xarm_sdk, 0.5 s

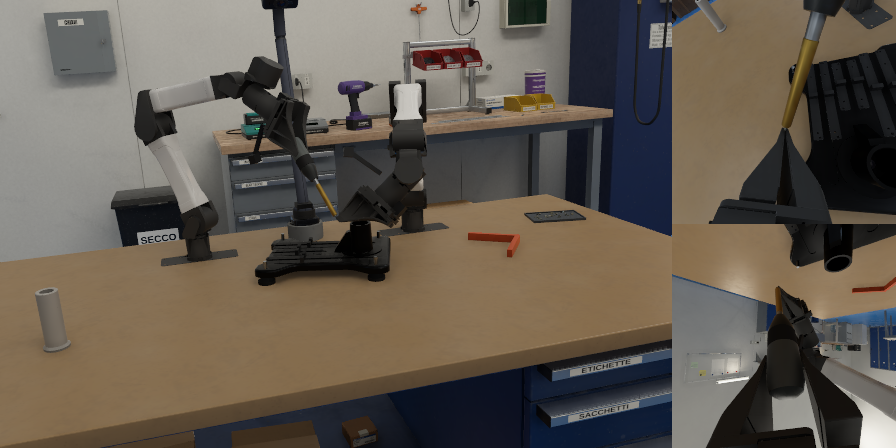R 286 -52 1046, 69 54 -49, -69 69 -22, 37. L 388 14 910, -8 -73 -68, -80 45 -39, 1. Camera 1686 -300 1251, -94 22 -26, 24 97 -6
right.set_servo_cartesian([285.8, -51.6, 1045.9, -156.1, 57.7, -114.4])
right.set_gripper_position(425)
left.set_servo_cartesian([388.5, 13.7, 910.0, -149.9, -38.2, -139.3])
left.set_gripper_position(16)

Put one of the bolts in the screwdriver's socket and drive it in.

right.set_servo_cartesian([284.9, -53.5, 1043.4, -141.6, 46.3, -84.7])
right.set_gripper_position(312)
left.set_servo_cartesian([387.0, 12.0, 907.2, -150.3, -38.2, -138.9])
left.set_gripper_position(0)
